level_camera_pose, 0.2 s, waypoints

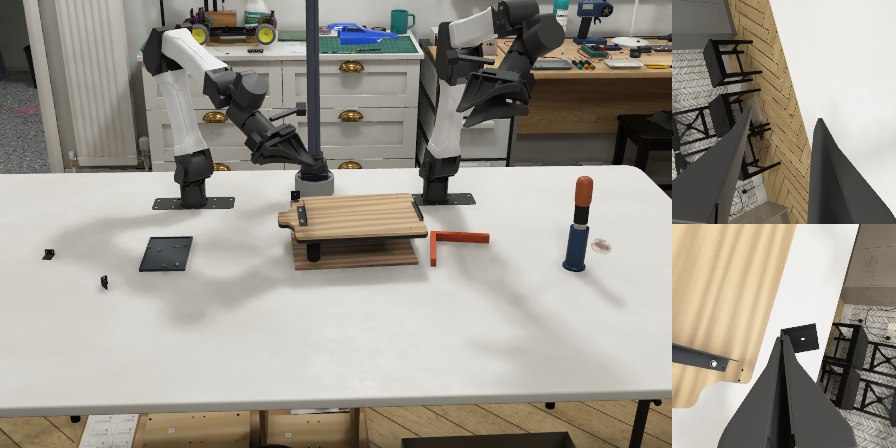R -51 634 1577, 70 55 -47, 44 -84 -32, 1. L 247 488 1458, -50 60 -62, 41 80 45, 43. Camera 835, 0 44 90, 100 0 0
R487658644570555453544416468001 L562622614450560438541580545043

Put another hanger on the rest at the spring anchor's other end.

R487658644570555453544416468000 L539617620439559448560578518035
